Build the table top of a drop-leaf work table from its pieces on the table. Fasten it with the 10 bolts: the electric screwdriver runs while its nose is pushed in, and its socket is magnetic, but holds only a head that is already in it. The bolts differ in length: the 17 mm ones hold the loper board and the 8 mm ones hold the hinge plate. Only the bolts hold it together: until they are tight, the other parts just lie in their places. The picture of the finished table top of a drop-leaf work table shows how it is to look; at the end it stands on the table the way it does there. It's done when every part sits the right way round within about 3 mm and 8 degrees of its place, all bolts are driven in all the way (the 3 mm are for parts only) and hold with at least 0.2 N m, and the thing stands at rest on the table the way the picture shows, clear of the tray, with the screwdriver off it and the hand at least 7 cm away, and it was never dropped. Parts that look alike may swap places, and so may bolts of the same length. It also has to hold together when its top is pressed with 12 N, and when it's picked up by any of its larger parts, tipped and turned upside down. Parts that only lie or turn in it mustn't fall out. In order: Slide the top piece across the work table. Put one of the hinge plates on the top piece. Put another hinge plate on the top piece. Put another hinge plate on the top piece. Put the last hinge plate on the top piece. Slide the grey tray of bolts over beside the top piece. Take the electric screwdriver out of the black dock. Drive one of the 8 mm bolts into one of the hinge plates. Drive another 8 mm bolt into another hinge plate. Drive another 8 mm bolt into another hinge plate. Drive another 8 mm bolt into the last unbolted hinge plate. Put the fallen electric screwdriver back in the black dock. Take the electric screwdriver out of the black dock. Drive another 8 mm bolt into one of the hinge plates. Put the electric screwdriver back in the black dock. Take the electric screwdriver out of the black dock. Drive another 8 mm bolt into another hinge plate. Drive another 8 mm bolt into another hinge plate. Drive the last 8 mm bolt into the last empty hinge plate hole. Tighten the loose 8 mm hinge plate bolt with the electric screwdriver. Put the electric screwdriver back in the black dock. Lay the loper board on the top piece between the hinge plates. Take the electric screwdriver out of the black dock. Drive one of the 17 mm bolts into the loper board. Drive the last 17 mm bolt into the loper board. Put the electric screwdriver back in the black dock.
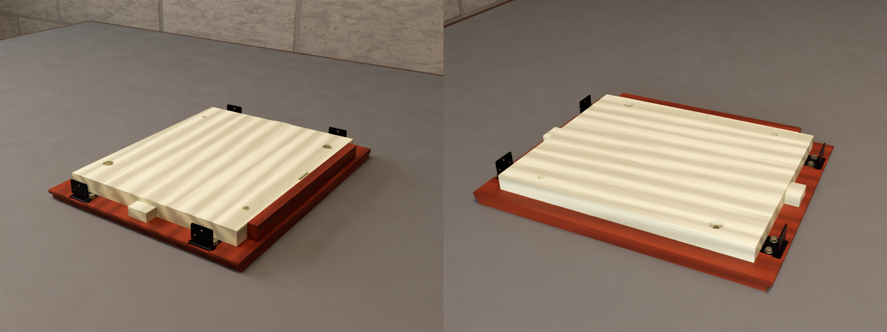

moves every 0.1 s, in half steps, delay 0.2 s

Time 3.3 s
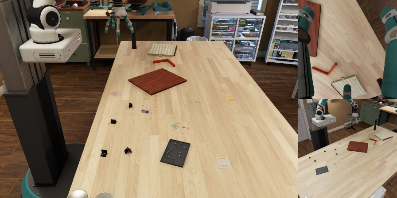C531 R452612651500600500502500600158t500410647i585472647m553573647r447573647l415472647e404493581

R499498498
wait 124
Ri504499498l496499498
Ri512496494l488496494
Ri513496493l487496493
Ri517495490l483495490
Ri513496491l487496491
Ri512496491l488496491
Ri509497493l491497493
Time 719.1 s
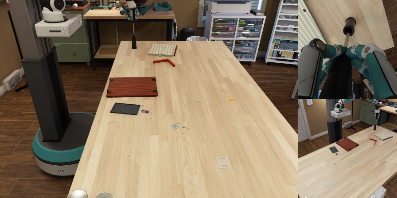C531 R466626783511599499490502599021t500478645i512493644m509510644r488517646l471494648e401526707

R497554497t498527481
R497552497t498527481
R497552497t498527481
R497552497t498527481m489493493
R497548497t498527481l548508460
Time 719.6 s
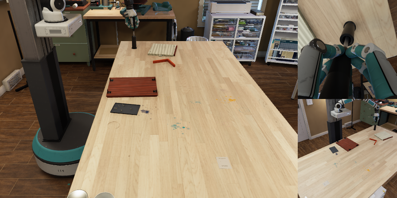C531 R466642783511599499490502599021t500478645i512493644m509510644r488517646l471494648e403534710

R497538497t498527481
R496524498t498527481
R496510498t498527482
Rt498527482
Rt498527481
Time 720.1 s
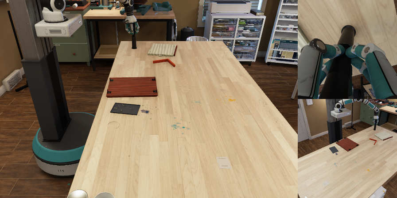C531 R466654783511599499490502599021t500478645i512493644m509510644r488517646l471494648e404541712

Rt498527481
Rt498527482
Rt498527482l548507461
R499498498t498527482
R499502498t498527482
R497504497t498527482
R497502497t498527482
R497502497t498527482
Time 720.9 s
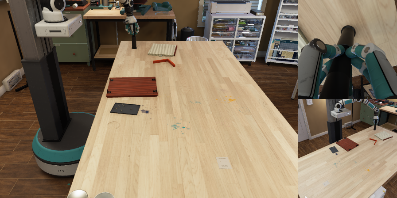C531 R466655783511599499490502599021t500478645i512492644m509510644r488517646l471494648e405542712

R497504500t498527482
R497504500t498527482
R497496497t498527482
Rt498527482
Rt498527482
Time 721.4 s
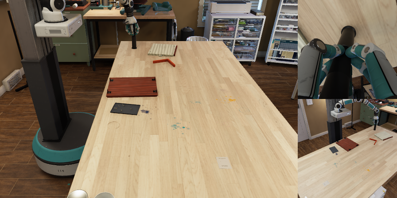C531 R466656783511599499490502599021t500478645i512492644m509510644r488517646l471494648e405543712

Rt498527482
Rt498527482
Rt498527482i480500488
Rt498527482
R496498498t498519489i487501492m493496496r511477485l536507478
Rt500505498i497500499m498499499r502494498l510502497
Rt500499500i501500500m500501500r499500500l500499500
Rm500501500r499500500l500499500
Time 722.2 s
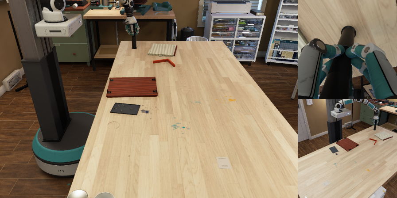C531 R466656783511599500490502599021t500478645i512492644m509510644r488518646l471495648e405542712

Rt500500499l501500499
Rt500500499i501499500m501501500r500500499l501500499
R499498498t500497499i504498500m502503500r498502499l499499499
Rt500491500i513497501m506510501r494507499l497496498
Rt500486501i518497502m510516502r491510500l494494498
Rt500486502i519497502m511517502r492510501l493494499
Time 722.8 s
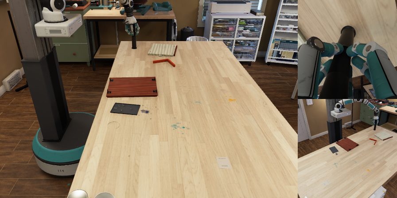C531 R466656783511599499490502599029t500474645i515491644m511512644r486520646l467493648e405542712

Rt500490501i515497501m509514501r494508501l494496500
Rt500496501i509498501l497499501
Rl499500500
Rt500501500i502500500l501500500
hold
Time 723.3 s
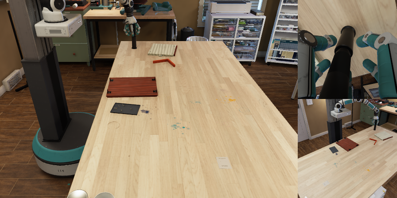C531 R466656783511599499490502599065t500458647i538487647m523532646r477532646l460487647e405542712

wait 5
Rt500499500i501500500m501501500r499501500l499500500
R497484497
R499466498i502500500m501501500r499502500
R499444498t500498500i502499500m501502500r499502500l498499500
R497428497t500499500
R499414496t500497500i503499500m502503500r498503500l497499500
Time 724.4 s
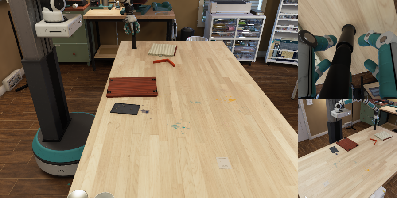C531 R466651783511599500490502599068t500458647i540487646m525534646r475534647l460487647e404540712

R499410496t500499500i501500500m501501500r499501500l499500500
R497418497t500496500i504499500m502503500r498503500l497499500
R497432497t500499500i501500500m501501500r499501500l499500500
R499448498t500497500i503499500m502502500r498502500l497499500
R499464498
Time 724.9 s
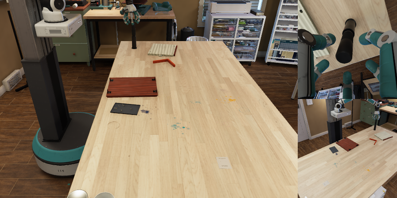C531 R466631783511599500490501599074t500455647i543486647m526536646r474536647l457486647e401528708

R497480497
hold
Rr500501500
hold
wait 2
R499498498501500502500t500498500i502499500m501502500r499502500l498499500
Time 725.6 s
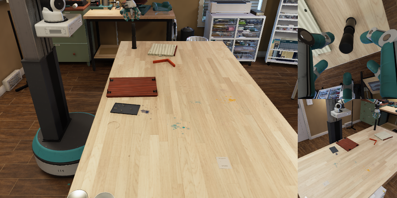C531 R466623783511599499490502599079t500452647i545485647m528538646r472539647l455485647e400525706

R500496497500502503500
R503494497501506504500r499501500
R503492497502510506500t500496500i504499500m503504500r497503500l496499500
R503492497501512507500t500498500i502500500m501502500r498502500l498500500
R503492497501512507500t500495500i505499500m503504500r497504500l495499500
R503492497501512507500t500498500i502499500m501501500r499502500l498499500
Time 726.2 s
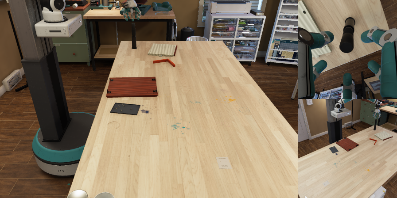C531 R467623783508600500494501600084t500450647i548484646m529541646r471541647l453484647e402527706

R502492496501512507500t500496500i504498500m503504500r497504500l495498500
R502492496501510507500t500499500i502499500m501502500r499501500l498499500
R500492497501506504500t500496500i505499500m503504500r497504500l495499500
R497494497500504503500t500493500i507498500m504506500r496506500l493498500
Rt500493500i507498500m504506500r496506500
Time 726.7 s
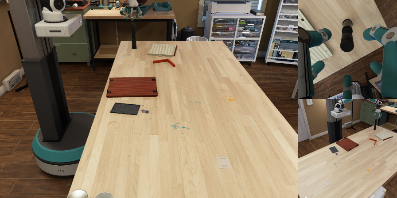C531 R468621782501600500505500600094t500445647i552483646m532545646r468545647l447483647e404530706

R499498498500502500500r497504500
hold
R497498497
hold
hold
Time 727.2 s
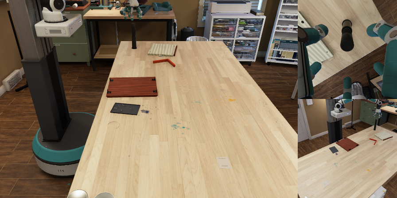C531 R468621782500600500508500600109t500438647i560481646m537551646r463551647l441481647e405531707

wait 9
R497498497t500501500i499500500m499499500
R497502497t500505500i494502500m496494500r503495500l505502500
R496506498t500511499i486505499m491487499r509488499l514504499
R496512498t500521497i472509495m483476495r517476495l528509495
R496516498502500499500t500522496i471509493m483476493r518475493l529509493
R497518497t500497501i505498501m504505501r497504501l495498501
R497518497t500493503i512496504m508510504r493510504l488496504
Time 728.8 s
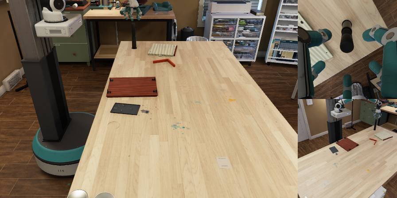C531 R468622782500600500507500600090t500446646i550484646m531542646r469543646l450484646e405531707

R497522497500500497500m508511504
R497528497t500503500i500500501m500500501r500500501l500500501
R496536498t500505499i492503499m495494499r505493499l508503498
R497546497t500512497i482506495m489485496r512484495l519506495
R497558497t500521494i471510489m482476490r518475489l530510489
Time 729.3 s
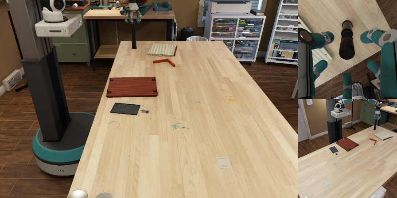C531 R468629782501600500507500600080t500452647i546485647m528538646r472539647l454485647e405533707

R497566497t500519494i475508490m485479490r516479490l525508490
R499570496t500494503i511496505m507509505r493510505l488496505
R499566496t500487505i519494508m512517508r487518508l479494508
R499558496i520493507m513518507r486520507l478493507
R500528500i507497502m505507502r495507502l492498502
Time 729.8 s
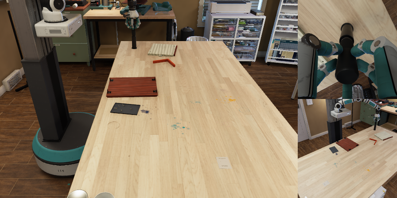C531 R468645782501600500507500600034t500471642i524493641m514519640r487518640l477492641e407541710

Ri501500500m501501500r499501500l499500500
R496500498r501498500l503501500
hold
R497498497i499500500l501500500
hold
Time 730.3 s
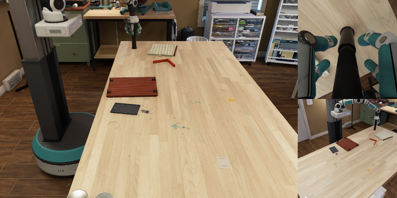C531 R468654782501600500507500600067t500459646i540487647m525534647r475534647l460487647e408546711

hold
R499500498
R499504498
R496506498
R496506498
R497506497
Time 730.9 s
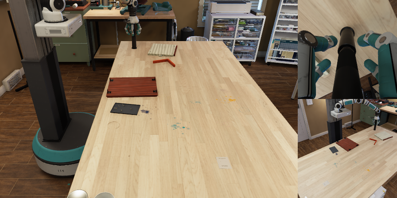C531 R468655782501600500507500600067t500459646i539487647m525534647r476533647l461487647e408547711

R497506497
R497498497
hold
hold
hold
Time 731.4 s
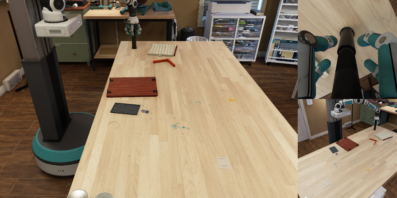C531 R468655782501600500507500600067t500459646i539487647m525534647r476533647l461487647e408547711

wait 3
Rt500501500i498501500m499499500r501498500l503501500
R497498497t500504500i495502500m497496500r503495500l506502500
Ri495502500
Rt500504501i495502500m497496500r504496500l506502500
Rt500504501i495502500m497496500r504496500l506502500
Rt500505500i495501500m497496500r504496500l506502500
Rt500506500i495501500m497496500r503495500l506502500
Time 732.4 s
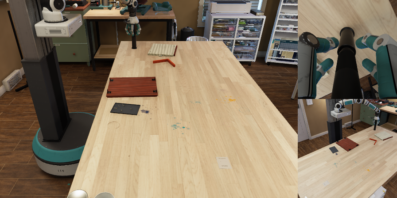C531 R468655782501600500507500600057t500463647i534489647m522530647r479529647l466489647e408547711

Rt500506500i495501500m497496500r503495500l506502500
Rt500506500i495502500m497496500r503495500l506502500
Rt500506500i495502500m497496500r503495500l506502500
Rt500506500i495502500m497496500r504495500l506502500
Rt500506500i494502500m497496500r504495500l502501499
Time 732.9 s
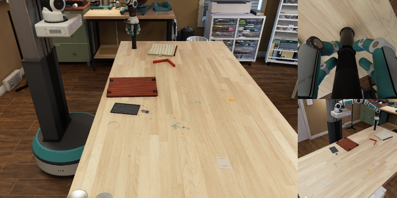C531 R468655782501600500507500600041t500472647i527491647m518524647r484522647l475492647e408547711

Rt500506500i494502500m497496500r501499500
Rt500501500i494502500m497496500r500499499
Rt500500499i499500499m497496500l501500499
Rt500504498i496501498m499498499r503496498l504501498
Rt500515493i483506491m491487492r512484491l518506491
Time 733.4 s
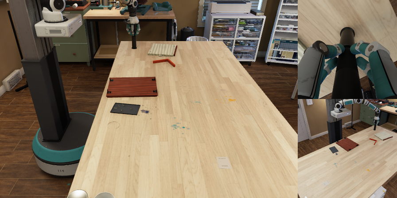C531 R468655782501600500507500600031t500477648i520494648m513519647r486520648l477493647e408547711

Rt500525486i470510480m483477481r520474480l531510480
Rt500531480i463512470m478470472r524468471l538512471
hold
Rt500529481l536511472
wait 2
R497488500
R497476500
R499456498i464511471
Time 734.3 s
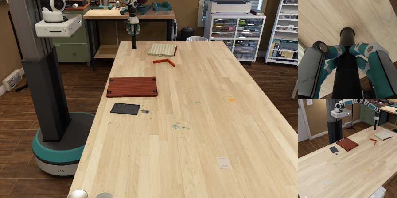C531 R468655782501600500507500600026t500480647i519494646m513517646r487518647l479494646e408547711

R497434497
R499416498
R499404498
R499406496500500503500
R499414496
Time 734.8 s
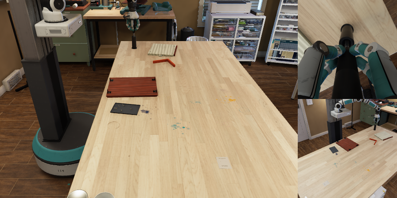C531 R468643782501600500507500600026t500480647i519494646m512517646r487518647l479494646e407539709

R497432497
R497450497m478471473
R499470498
hold
hold
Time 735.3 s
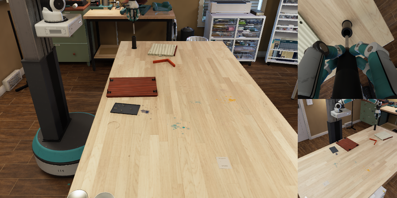C531 R468624782500600500507500600026t500480647i519494646m513517646r487518647l479494646e405530706

hold
hold
hold
hold
hold
hold
Rm477471472
hold
hold
hold
hold
hold
Rr524469471
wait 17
Ri464510472
hold
hold
hold
hold
Rr525469471
hold
hold
hold
hold
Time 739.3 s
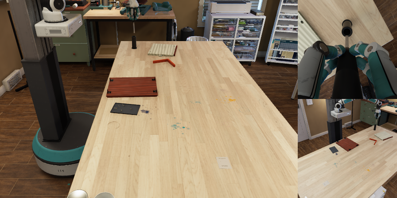C531 R468622782500600500507500600026t500480647i519494646m512517646r487518647l479494646e405531706

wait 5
Rm476472472
hold
Rt500528482
hold
R495494491500502500500
R495496470500510500500
R495498446500520500500
R494500429500528500500
R494500420502532499500
R493502410502536499500
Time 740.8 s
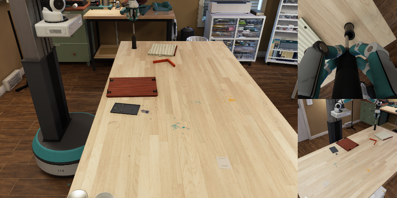C531 R468623776500600500515500599026t500480647i519494646m512517646r487518647l479494646e404525703

R493502400500540500500
R493504397498542501500
R493504397500542500500
R491502399500542500500
R491500399500542500500
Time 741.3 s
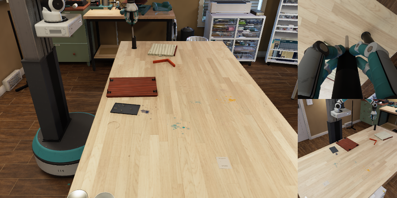C531 R467624752500600501548499588026t500480647i518494646m512517646r487518647l479494646e402510691

R493502397498540501500
R493504397497540500500
R493504397499542498500
R493504397500542500500m476471471
R493504397500540500500
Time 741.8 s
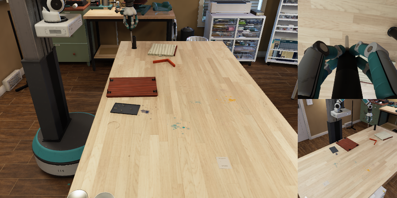C531 R465626724501600500578499562026t500480647i518494646m512517646r487518647l479494646e399500677

R494506399500540500500
R493504397500542500500
R493504397500542500500
R493502397499542498500
R496504398499542498500
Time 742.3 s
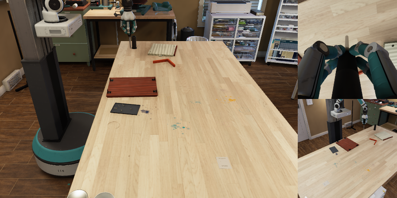C531 R464629697501600501596499527026t500480647i518494646m512517646r487518647l479493646e397494665

R497504399500540500500
R497504399500540500500
R496504398500542500500
R493504397500542500500
R496504398500540500500
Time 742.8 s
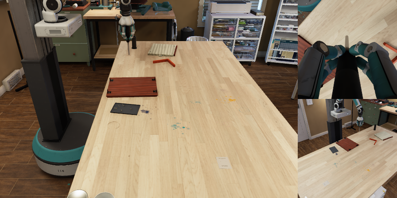C531 R463631669502600501599498488026t500480647i518494646m512517646r487518647l479493646e396492654

R496504398499540498500
R496506398499542498500m476472471
R496506398500542500500
R497506396500542500500
R497504396500542500500
